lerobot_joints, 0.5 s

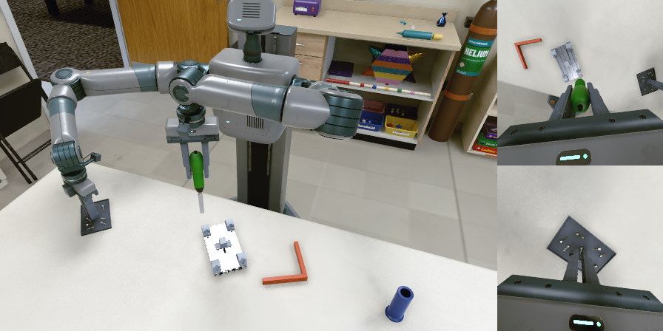R joints 94 63 -106 106 -91 78 -117, 559 -404 18, -1 0 -100, 33 94 0, 9. L joints 114 18 -89 104 -66 92 -68, 506 2 284, 0 0 -100, 43 -90 0, 36. Torso joints 590. Base. Camera 1135 379 889, -73 -27 -63, -35 94 1
{"right_j1.pos": 94.1, "right_j2.pos": 62.6, "right_j3.pos": -105.9, "right_j4.pos": 106.0, "right_j5.pos": -91.3, "right_j6.pos": 77.7, "right_j7.pos": -117.3, "right_grip.pos": 7, "left_j1.pos": 114.0, "left_j2.pos": 17.6, "left_j3.pos": -88.8, "left_j4.pos": 103.6, "left_j5.pos": -66.1, "left_j6.pos": 92.4, "left_j7.pos": -67.8, "left_grip.pos": 28, "t1.pos": 589.6, "forward.pos": 0.0, "left.pos": 0.0, "turn_left.pos": 0.0}

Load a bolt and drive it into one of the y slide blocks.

{"right_j1.pos": 93.7, "right_j2.pos": 62.6, "right_j3.pos": -105.9, "right_j4.pos": 105.9, "right_j5.pos": -91.6, "right_j6.pos": 77.4, "right_j7.pos": -117.3, "right_grip.pos": 7, "left_j1.pos": 114.0, "left_j2.pos": 17.6, "left_j3.pos": -88.8, "left_j4.pos": 103.4, "left_j5.pos": -66.0, "left_j6.pos": 92.4, "left_j7.pos": -67.9, "left_grip.pos": 21, "t1.pos": 589.7, "forward.pos": 0.0, "left.pos": 0.0, "turn_left.pos": 0.0}
